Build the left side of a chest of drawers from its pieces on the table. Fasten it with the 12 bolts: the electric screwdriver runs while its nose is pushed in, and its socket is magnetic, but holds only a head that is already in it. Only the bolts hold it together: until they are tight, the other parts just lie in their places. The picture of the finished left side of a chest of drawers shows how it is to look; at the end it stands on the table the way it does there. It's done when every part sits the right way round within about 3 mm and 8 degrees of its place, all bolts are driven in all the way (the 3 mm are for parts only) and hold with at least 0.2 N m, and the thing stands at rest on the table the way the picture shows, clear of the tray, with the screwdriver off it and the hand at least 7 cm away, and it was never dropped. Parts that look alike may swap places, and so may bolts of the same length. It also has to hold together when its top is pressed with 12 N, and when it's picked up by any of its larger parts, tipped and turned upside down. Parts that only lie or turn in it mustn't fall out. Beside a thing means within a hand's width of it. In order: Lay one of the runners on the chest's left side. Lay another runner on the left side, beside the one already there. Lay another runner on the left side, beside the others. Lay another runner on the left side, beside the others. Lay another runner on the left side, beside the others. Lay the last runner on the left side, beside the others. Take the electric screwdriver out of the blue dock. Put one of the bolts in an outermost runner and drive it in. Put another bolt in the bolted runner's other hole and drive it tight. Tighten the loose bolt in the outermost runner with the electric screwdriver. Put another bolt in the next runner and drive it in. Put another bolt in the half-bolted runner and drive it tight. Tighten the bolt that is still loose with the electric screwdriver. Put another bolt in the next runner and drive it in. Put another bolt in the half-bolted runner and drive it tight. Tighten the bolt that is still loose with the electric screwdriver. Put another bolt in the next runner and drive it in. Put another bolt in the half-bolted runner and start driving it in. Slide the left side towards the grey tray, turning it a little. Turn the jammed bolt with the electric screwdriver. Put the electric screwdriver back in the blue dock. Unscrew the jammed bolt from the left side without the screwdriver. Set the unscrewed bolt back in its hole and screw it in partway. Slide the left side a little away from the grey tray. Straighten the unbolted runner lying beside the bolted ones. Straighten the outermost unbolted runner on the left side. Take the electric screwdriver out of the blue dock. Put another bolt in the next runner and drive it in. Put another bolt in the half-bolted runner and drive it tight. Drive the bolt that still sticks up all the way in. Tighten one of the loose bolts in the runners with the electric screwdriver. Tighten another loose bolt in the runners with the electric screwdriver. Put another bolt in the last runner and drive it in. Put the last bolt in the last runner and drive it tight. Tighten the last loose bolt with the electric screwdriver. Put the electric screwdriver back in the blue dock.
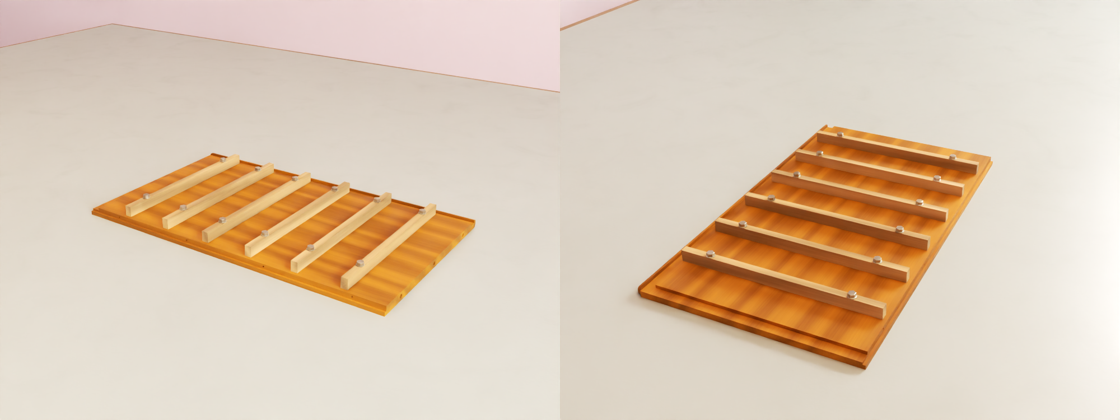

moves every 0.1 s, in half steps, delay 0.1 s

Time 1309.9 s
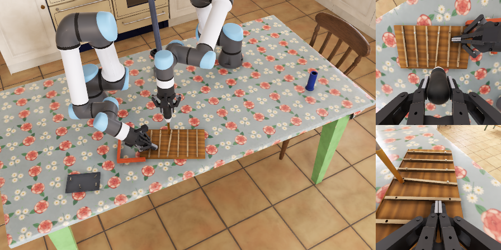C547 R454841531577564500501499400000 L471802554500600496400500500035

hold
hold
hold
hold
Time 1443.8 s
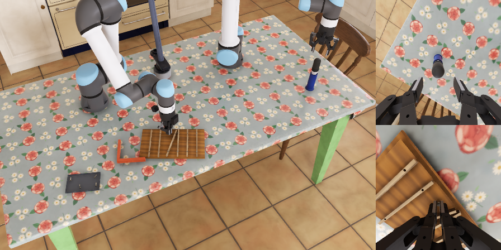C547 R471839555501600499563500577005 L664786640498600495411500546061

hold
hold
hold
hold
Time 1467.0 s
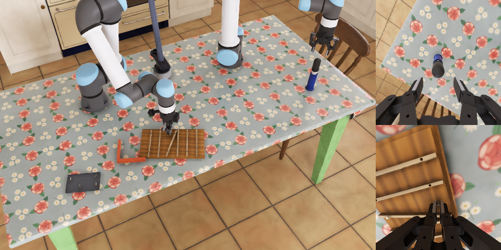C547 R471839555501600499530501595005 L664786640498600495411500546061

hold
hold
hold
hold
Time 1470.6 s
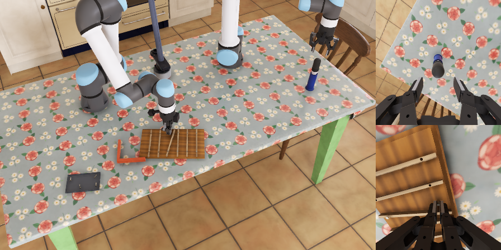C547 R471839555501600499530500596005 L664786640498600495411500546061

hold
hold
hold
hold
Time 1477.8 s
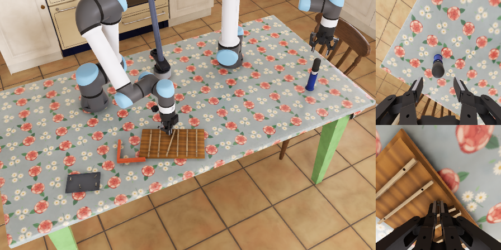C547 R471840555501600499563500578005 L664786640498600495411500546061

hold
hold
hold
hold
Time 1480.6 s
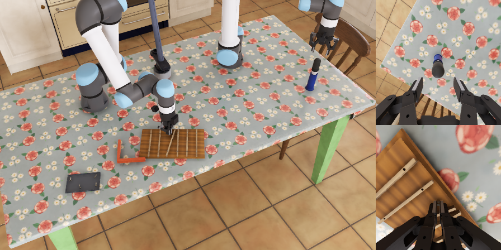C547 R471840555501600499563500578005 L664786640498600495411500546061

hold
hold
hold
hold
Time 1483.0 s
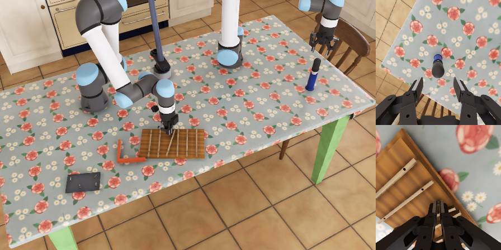C547 R471840555501600499562500578005 L664786640498600495411500546061

R500502500500484500500
hold
hold
hold
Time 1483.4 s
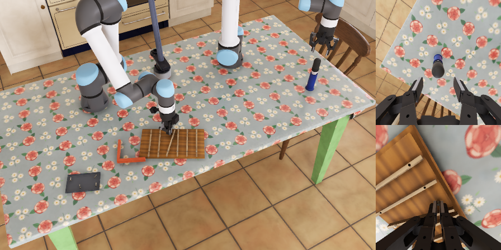C547 R471840555501600499552500585005 L664786640498600495411500546061

hold
hold
hold
hold
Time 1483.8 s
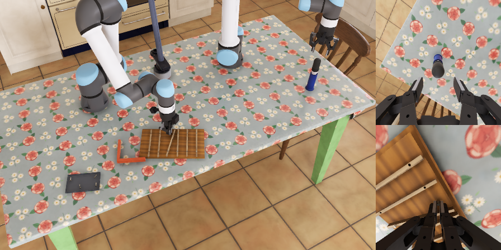C547 R471840555501600499552500585005 L664786640498600495411500546061

hold
hold
hold
hold
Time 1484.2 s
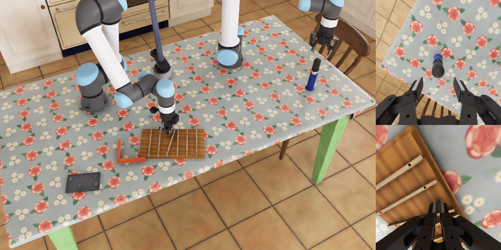C547 R471840555501600499552500585005 L664786640498600495411500546061

hold
hold
hold
hold
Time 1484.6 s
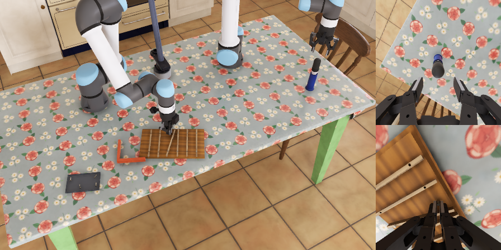C547 R471840555501600500552500585005 L664786640498600495411500546061

hold
hold
hold
hold
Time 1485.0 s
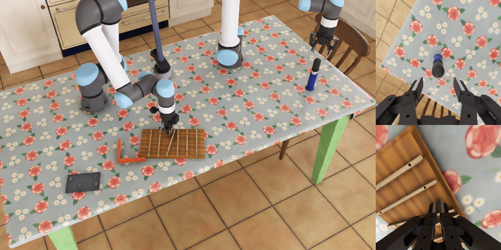C547 R471840555501600500552500585005 L664786640498600495411500546061

hold
R498502499500488500500
R498502499500474500500
R498502499500476500500
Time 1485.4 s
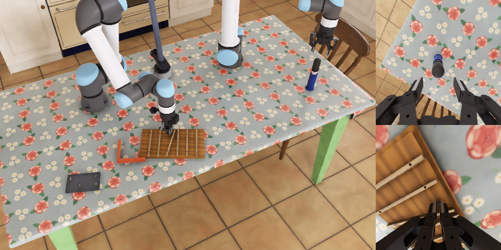C547 R471840555501600500549500587005 L664786640498600495411500546061

hold
hold
hold
hold
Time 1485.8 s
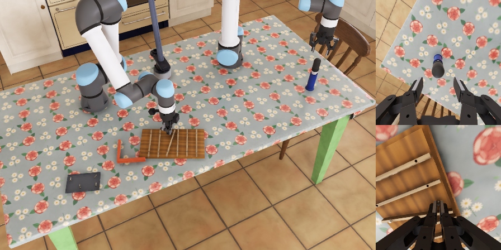C547 R471840555501600500539500592005 L664786640498600495411500546061

hold
hold
hold
hold
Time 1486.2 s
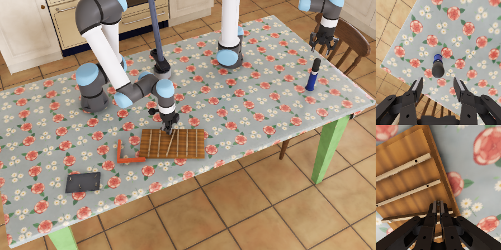C547 R471839555501600500539500592005 L664786640498600495411500546061

hold
hold
hold
hold
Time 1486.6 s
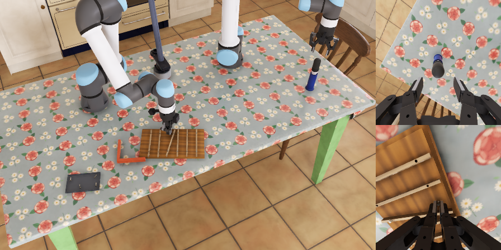C547 R471839555501600500539500592005 L664786640498600495411500546061

hold
hold
hold
hold
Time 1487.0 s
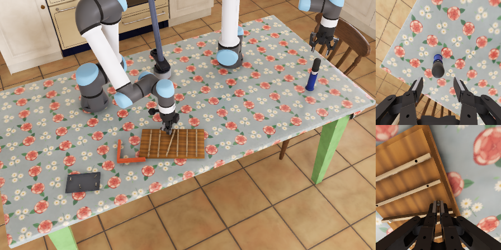C547 R471839555501600500539500592005 L664786640498600495411500546061

hold
hold
hold
R501502498500500500514
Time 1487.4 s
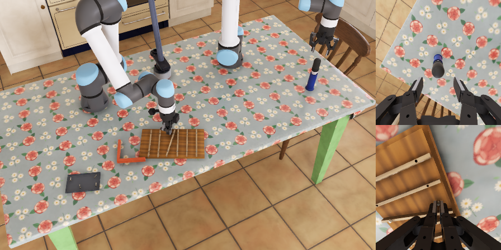C547 R471839555501600500539500592005 L664786640498600495411500546061

R501502498500500500505
hold
hold
hold
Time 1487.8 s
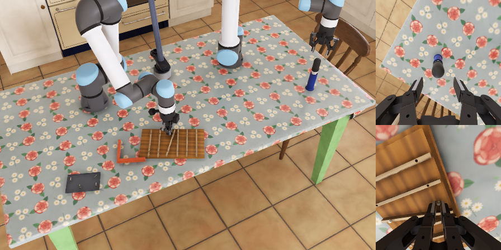C547 R471839555501600500539499592011 L664786640498600495411500546061

hold
R500500500498496499500
R500500500498482499500
R500498500500470500500
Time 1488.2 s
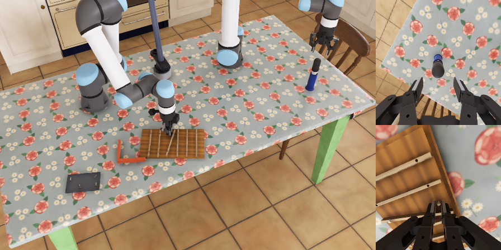C547 R471840555501600500538500592011 L664786640498600495411500546061

R500496500500466500500
R500498500500472500500
R500500500500484500500
hold
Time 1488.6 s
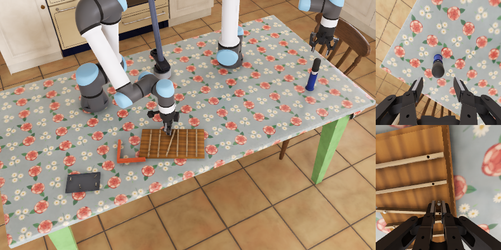C547 R471839555501600500516500599011 L664786640498600495411500546061

hold
hold
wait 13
R500500500500500500489
hold
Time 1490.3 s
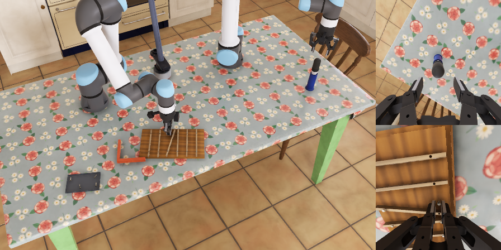C547 R471839555501600500514500599011 L664786640498600495411500546061

hold
hold
hold
hold
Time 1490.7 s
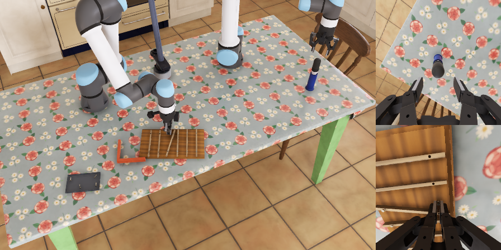C547 R471839555501600500514500599004 L664786640498600495411500546061

hold
hold
hold
hold
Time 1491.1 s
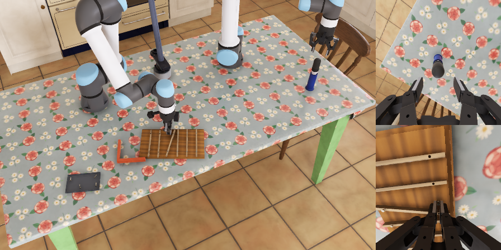C547 R471839555501600500514500599004 L664786640498600495411500546061

hold
hold
hold
hold
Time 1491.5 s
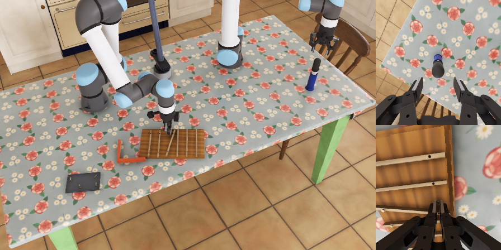C547 R471839555501600500514500599004 L664786640498600495411500546061

hold
hold
hold
hold
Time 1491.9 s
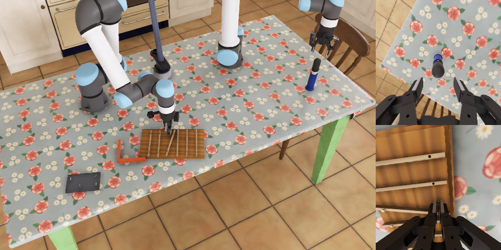C547 R471839555501600500514500599004 L664786640498600495411500546061

hold
hold
hold
hold
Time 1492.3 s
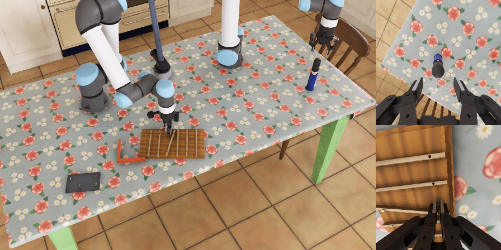C547 R471839555501600500514500599004 L664786640498600495411500546061

hold
hold
hold
hold
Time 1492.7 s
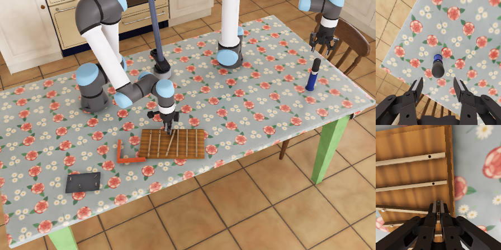C547 R471839555501600500514500599004 L664786640498600495411500546061

R500500500
hold
hold
hold
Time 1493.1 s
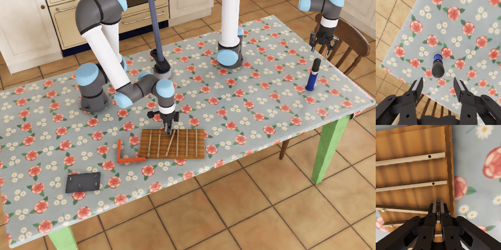C547 R471839555501600500514500599004 L664786640498600495411500546061

R500500500500496500500
R500500500500488500500
R500500500500484500500
hold
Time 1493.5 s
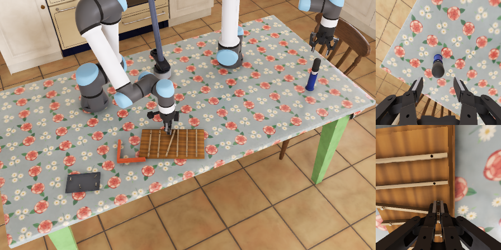C547 R471839555501600500509500600004 L664786640498600495411500546061

hold
hold
hold
hold
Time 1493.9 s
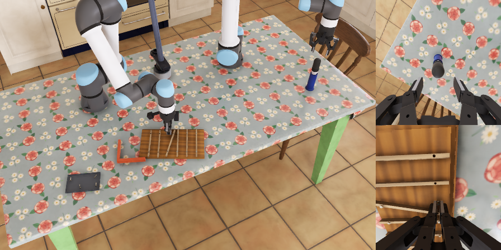C547 R471839555501600500506500600004 L664786640498600495411500546061

hold
hold
hold
hold
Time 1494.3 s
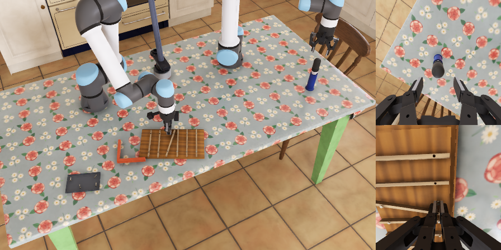C547 R471839555501600500506500600004 L664786640498600495411500546061

hold
hold
hold
hold
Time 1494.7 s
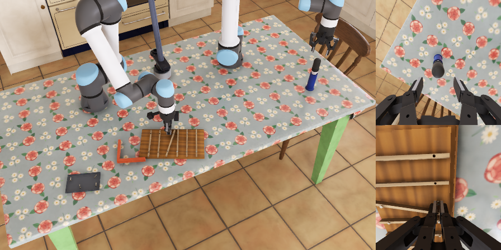C547 R471839555501600500506500600004 L664786640498600495411500546061

hold
hold
hold
hold
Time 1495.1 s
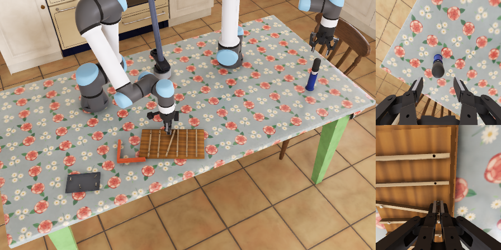C547 R471839555501600500506500600004 L664786640498600495411500546061

hold
hold
hold
R500500500499496502500
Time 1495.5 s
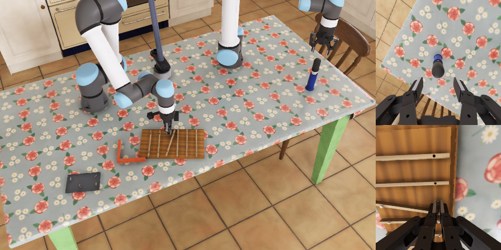C547 R471839555501600500506500600004 L664786640498600495411500546061

R500500500499488502500
R500500500500486500500
hold
hold
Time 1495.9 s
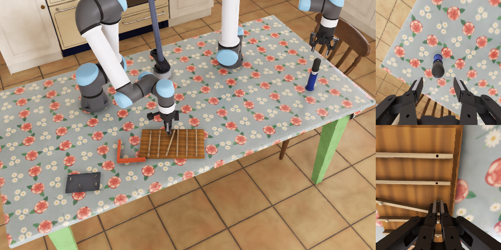C547 R471839555501600500499500600004 L664786640498600495411500546061

hold
hold
hold
R501500498
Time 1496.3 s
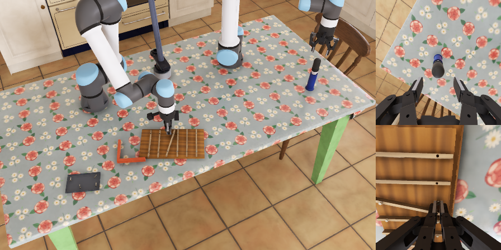C547 R471839555501600500499500600004 L664786640498600495411500546061

hold
hold
hold
hold
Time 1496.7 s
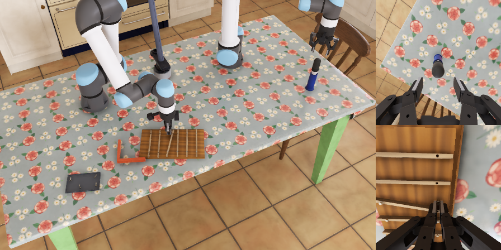C547 R471839555501600499499501600004 L664786640498600495411500546061

hold
hold
hold
hold
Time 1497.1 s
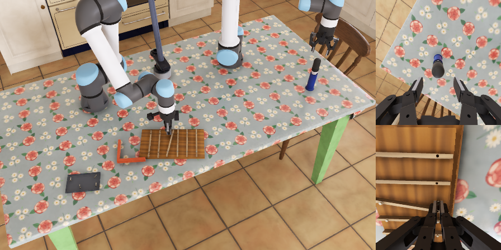C547 R471839555501600500499500600004 L664786640498600495411500546061

hold
hold
hold
hold
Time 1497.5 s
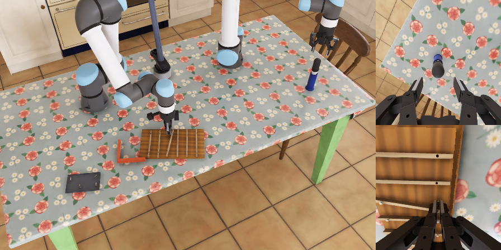C547 R471839555501600499499501600004 L664786640498600495411500546061

hold
R500504500502500501500
hold
R500502500500500500500
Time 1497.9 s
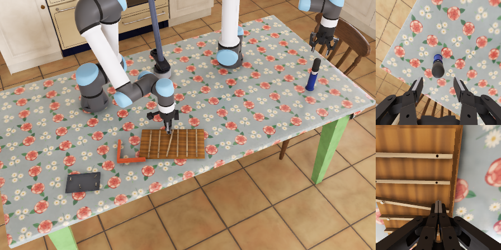C547 R471839555502600499499501600000 L664786640498600495411500546061

hold
hold
hold
R500502500500492500500
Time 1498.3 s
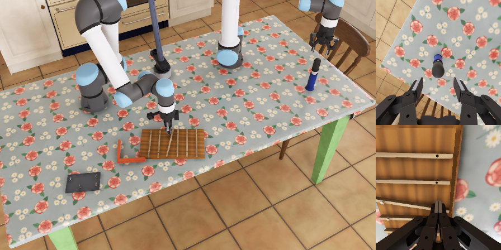C547 R471839555502600499499501600000 L664786640498600495411500546061

R500502500500484500500
R500502500500486500500
hold
hold
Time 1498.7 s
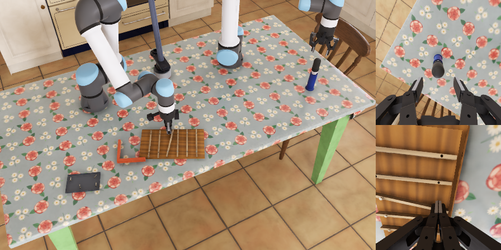C547 R471839555502600499491501600000 L664786640498600495411500546061

hold
hold
hold
hold
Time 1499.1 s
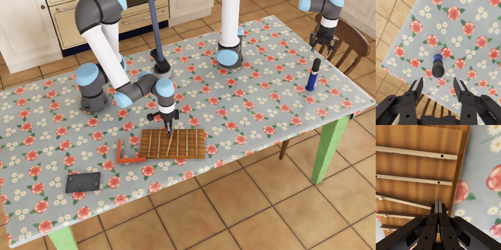C547 R471839555502600499491501600000 L664786640498600495411500546061

hold
hold
hold
hold
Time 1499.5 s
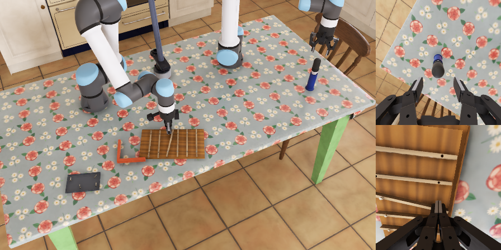C547 R471839555502600499491501600000 L664786640498600495411500546061

hold
hold
hold
hold
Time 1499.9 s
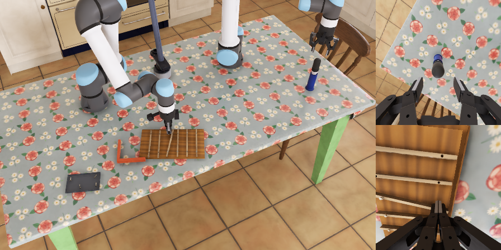C547 R471839555502600499491501600000 L664786640498600495411500546061

hold
hold
hold
hold
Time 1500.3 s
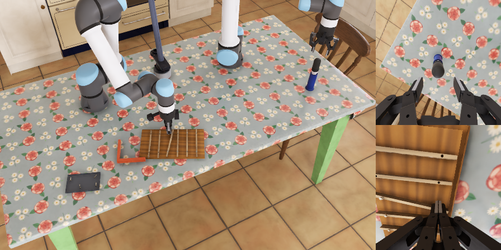C547 R471839555502600499491501600000 L664786640498600495411500546061

hold
R500502500500498500500
R500502500500488500500
R500502500500480500500
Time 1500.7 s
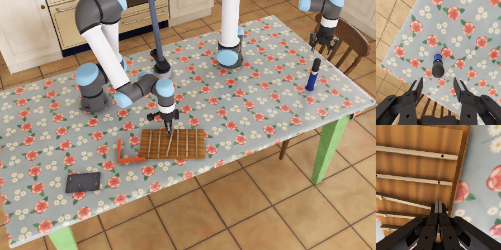C547 R471839555502600499489501599000 L664786640498600495411500546061

R500502500500484500500
hold
R500500500500500500500
hold
